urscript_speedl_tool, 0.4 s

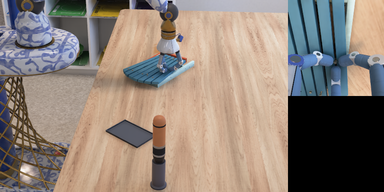R 96 869 1801, -1 100 0, 39 0 -92, 13, tips 0 -14 133, 12 7 132, -13 7 133. Base. Camera 903, 0 48 88, 100 0 0

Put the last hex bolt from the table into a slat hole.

speedl(in_tool([-0.002, -0.001, -0.002, 0.00, 0.02, 0.17]), a=5)
rq_move(232)
set_thumb([0.000, 0.000, 0.000])
set_index([0.000, 0.000, 0.000])
set_middle([0.000, 0.000, 0.000])
set_base([0.000, 0.000, 0.000])
